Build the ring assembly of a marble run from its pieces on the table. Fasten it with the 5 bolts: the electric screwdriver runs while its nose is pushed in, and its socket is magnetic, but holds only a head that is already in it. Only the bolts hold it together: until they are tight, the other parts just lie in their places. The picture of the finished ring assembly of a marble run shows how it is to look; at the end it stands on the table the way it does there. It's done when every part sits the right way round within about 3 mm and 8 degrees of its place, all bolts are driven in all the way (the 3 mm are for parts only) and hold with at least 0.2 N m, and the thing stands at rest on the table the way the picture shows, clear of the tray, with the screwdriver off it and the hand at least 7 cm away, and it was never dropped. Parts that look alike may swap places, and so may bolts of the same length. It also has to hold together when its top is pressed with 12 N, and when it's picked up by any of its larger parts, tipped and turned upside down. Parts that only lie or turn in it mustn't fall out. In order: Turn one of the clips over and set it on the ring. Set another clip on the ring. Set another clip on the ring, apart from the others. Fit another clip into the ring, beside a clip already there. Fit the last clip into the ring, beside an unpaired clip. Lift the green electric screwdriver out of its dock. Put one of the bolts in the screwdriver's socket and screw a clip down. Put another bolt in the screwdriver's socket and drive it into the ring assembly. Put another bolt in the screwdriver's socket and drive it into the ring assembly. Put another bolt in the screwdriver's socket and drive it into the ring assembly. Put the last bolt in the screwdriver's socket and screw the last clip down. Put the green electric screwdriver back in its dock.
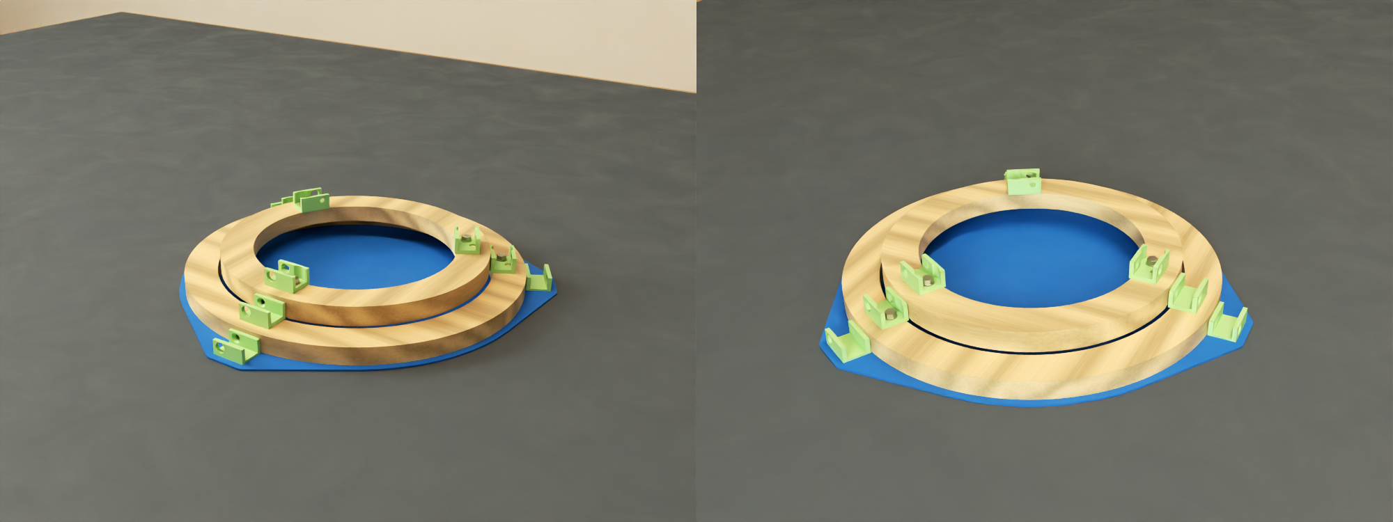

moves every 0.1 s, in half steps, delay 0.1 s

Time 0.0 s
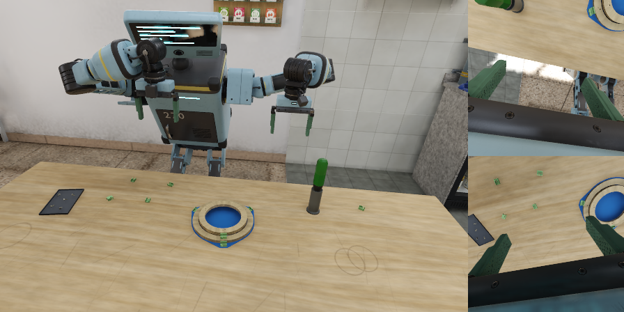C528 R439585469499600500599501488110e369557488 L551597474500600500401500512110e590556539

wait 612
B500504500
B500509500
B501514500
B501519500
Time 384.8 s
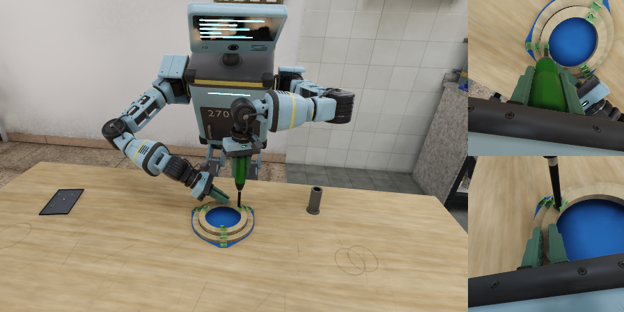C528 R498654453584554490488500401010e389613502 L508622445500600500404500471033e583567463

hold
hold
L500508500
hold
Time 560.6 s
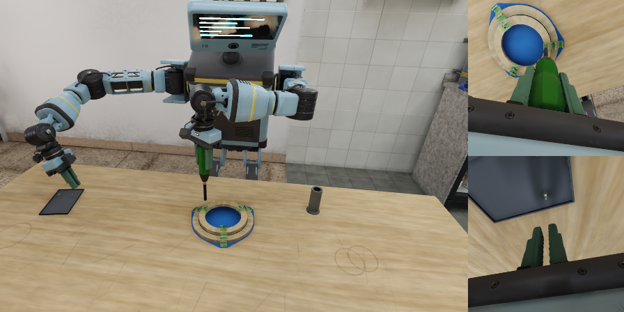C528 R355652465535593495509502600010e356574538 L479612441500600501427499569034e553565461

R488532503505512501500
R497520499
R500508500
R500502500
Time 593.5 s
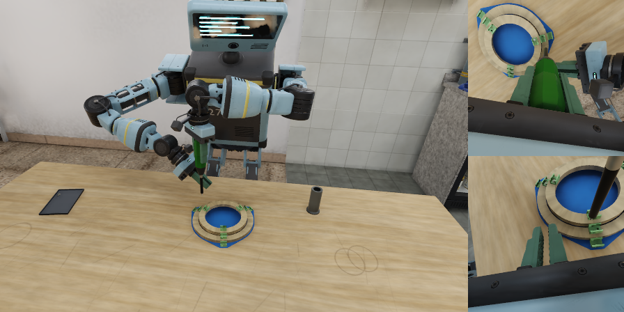C528 R481647462572560464454501411010e373600512 L474612447500600501445499584033e549566461

R503516459493552492500 L498530485500508500500
R504524467493542492500 L499526494500504500500
R502532480495524496500 L499516498
R500528493498510497500e516542523 L501506502e502498499
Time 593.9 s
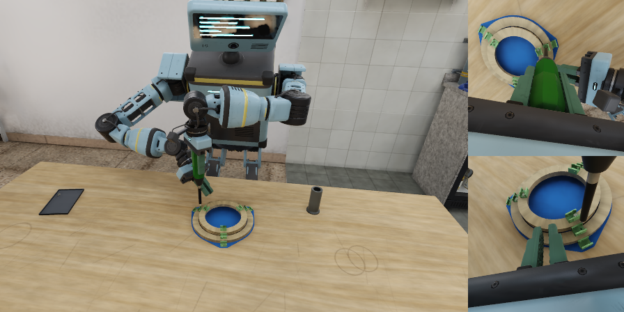C528 R482651455559555441429500429010e379617518 L474618443500600501450500587033e548569461

R500520500
hold
R500504500
hold
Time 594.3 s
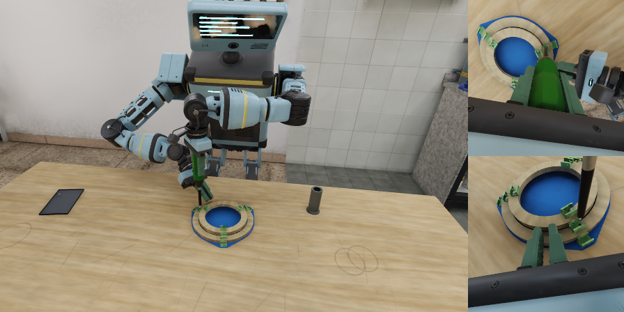C528 R482655454558554439427501431010e380620520 L474619444500600501450500587033e549569461

hold
hold
hold
hold
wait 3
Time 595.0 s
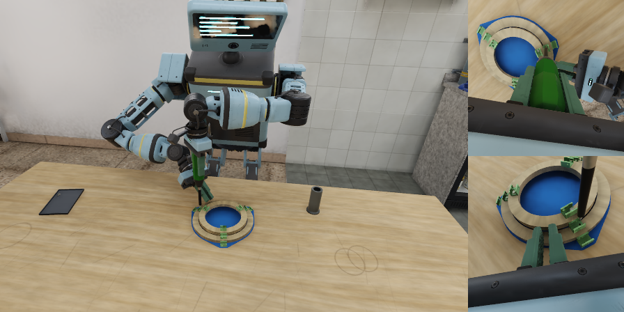C528 R482655454558554439427501431010e380620520 L474619444500600501450500587033e549569461

hold
hold
hold
hold
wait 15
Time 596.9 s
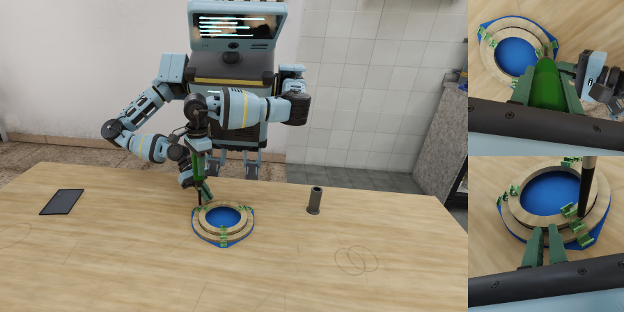C528 R482655454558554439427501431010e380620520 L474619444500600501450500587033e549569461

hold
hold
hold
hold
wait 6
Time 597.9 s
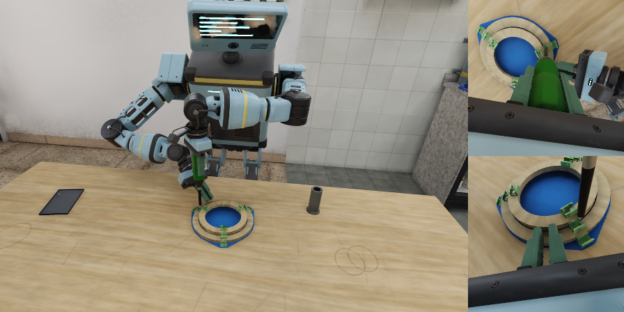C528 R482655454558554439427501431010e380620520 L474619444500600501450500587033e549569461

hold
hold
hold
hold
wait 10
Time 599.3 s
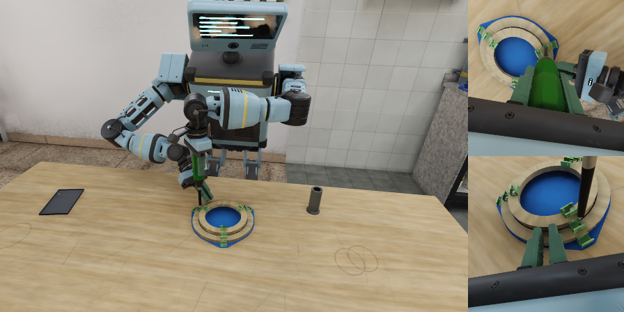C528 R482655454558554439427501431010e380620520 L474619444500600501450500587033e549569461

hold
hold
hold
hold
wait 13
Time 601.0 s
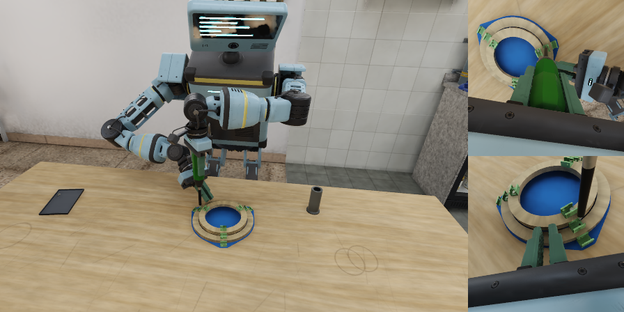C528 R482655454558554439427501431010e380620520 L474619444500600501450500587033e549569461

hold
hold
hold
hold
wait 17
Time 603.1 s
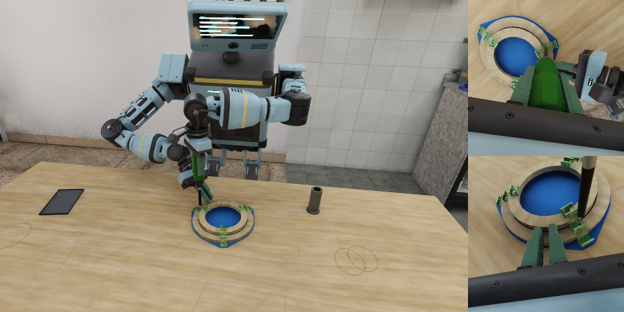C528 R482655454558554439427501431010e380620520 L474619444500600501450500587033e549569461

hold
hold
hold
hold
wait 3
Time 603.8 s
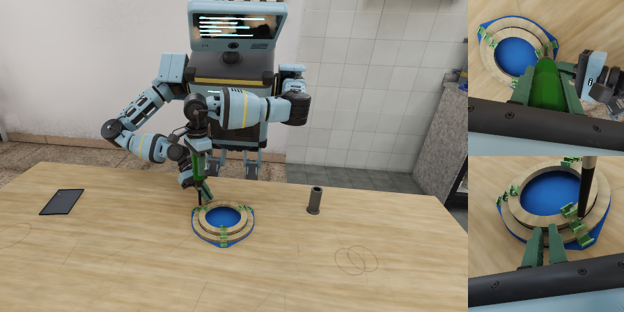C528 R482655454558554439427501431010e380620520 L474619444500600501450500587033e549569461

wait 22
L500500500
R500502500e503508505 L500504500
R500506500 L500508500
R497508499 L500510500
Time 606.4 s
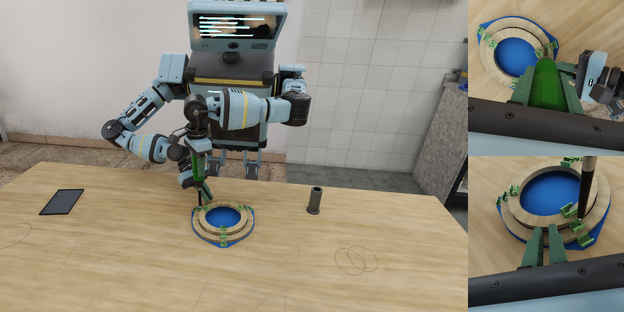C528 R482656454558555440427501431010e380621521 L474620443500600501450500587033e549570461

R497508499 L500512500
R497508499e502510508 L500510500
R500506500 L500504500
L500500500
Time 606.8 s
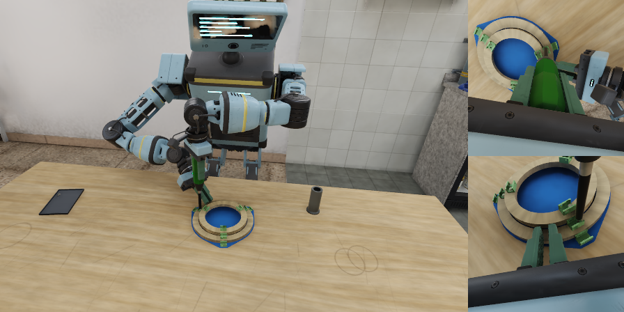C528 R481657454558554439427501431010e380623522 L474623443500600501450499587033e549571461

R502502499 L501500502
L504500502
R500504500
L499498503
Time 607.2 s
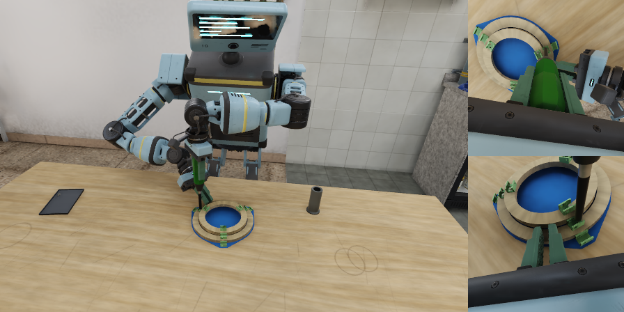C528 R481657454558554439427501431010e380623522 L474623444500600500450499587033e549571461

L495498503
L493498500
L495498496
L502498496
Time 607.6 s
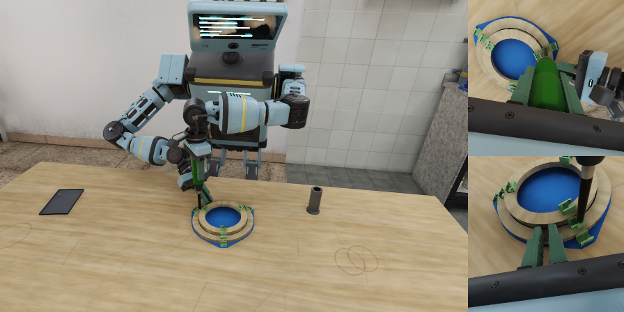C528 R481657454558554439427501431010e380623522 L473623444501600501450500587033e548571461

L508498498
L507498500
L504498502
L500500500
